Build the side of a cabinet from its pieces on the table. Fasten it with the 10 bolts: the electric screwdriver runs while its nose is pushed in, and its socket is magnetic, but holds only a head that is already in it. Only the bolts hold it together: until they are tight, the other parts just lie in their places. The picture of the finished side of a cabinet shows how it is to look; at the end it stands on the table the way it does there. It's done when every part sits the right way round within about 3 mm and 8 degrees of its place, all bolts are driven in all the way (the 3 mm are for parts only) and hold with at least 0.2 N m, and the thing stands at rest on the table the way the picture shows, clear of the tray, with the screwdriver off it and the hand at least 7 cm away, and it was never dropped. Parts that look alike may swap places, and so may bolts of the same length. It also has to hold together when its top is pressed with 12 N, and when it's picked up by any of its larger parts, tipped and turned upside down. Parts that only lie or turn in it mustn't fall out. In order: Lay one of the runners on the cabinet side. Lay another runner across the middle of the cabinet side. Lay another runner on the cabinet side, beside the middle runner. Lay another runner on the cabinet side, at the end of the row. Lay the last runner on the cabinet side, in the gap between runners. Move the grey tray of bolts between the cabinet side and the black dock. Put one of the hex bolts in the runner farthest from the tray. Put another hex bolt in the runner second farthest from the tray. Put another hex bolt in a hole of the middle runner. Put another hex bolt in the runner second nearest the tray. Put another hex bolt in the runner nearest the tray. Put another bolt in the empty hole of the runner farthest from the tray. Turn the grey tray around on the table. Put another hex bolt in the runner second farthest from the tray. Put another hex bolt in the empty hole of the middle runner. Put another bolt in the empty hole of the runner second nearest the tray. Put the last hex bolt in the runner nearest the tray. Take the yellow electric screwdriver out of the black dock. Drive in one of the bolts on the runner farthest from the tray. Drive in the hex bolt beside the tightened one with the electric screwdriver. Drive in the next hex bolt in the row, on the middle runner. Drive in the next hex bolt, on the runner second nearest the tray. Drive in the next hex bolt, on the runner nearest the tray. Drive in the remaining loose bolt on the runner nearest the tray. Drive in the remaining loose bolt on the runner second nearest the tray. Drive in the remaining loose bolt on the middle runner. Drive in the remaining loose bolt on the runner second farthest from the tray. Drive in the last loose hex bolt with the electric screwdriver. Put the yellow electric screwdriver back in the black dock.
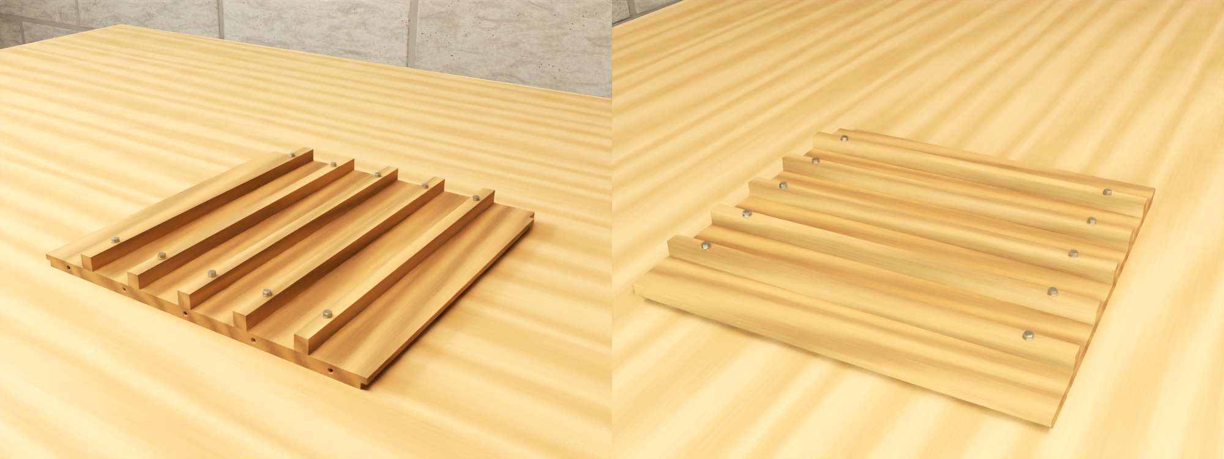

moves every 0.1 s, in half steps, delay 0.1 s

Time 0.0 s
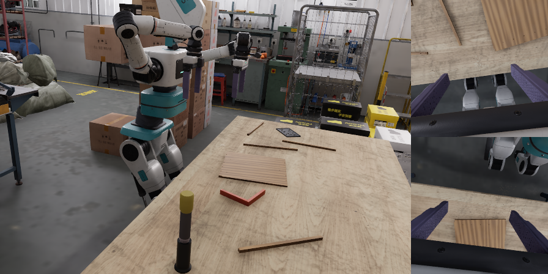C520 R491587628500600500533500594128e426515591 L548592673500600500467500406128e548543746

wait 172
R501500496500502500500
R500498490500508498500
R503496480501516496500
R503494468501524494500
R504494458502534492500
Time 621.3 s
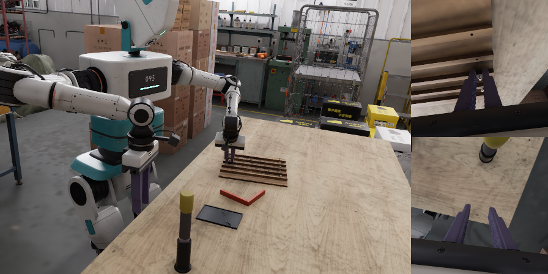C520 R466625452499600500477500403038e392545446 L541660617509586550402500518013e536579655

hold
hold
hold
hold
hold
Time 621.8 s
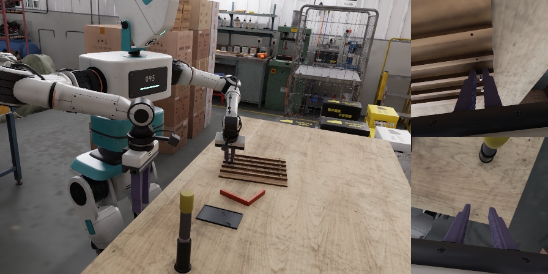C520 R466625452499600500477500403038e392545446 L541660617509586550402500518013e536579655

hold
L500498498
L499490494
L499480487
L496472481498500500500
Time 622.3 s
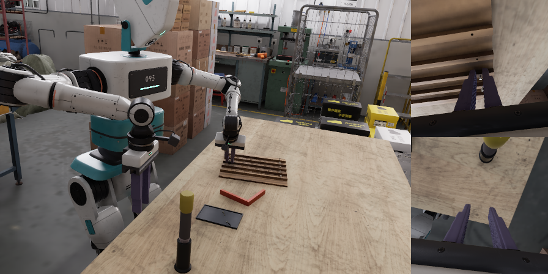C520 R466625452499600500477500403038e392545446 L541659617509586550402500517013e536578655

L497470470492498500500
L496472456486496499500
L493480443480494499500e507488489
L492488428473494500500
L492494418467492499500
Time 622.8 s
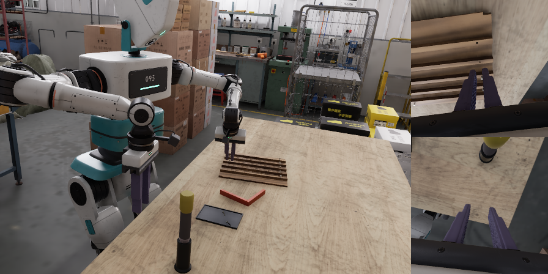C520 R466625452499600500477500403038e392545446 L540652607508591541401502515013e538576652

L492496412465492500500
L492496410463492500500
L492498410463492500500
L491498408463492500500
L491498406463490500500
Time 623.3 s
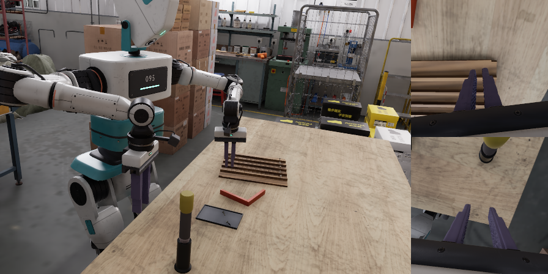C520 R466625452499600500477500403038e392545446 L538651583507599511400507506013e538577650

L489500407463490500500e503510488
L491502408464492498500
L490500409464492498500
L490498409463492500500
L490500411463492500500
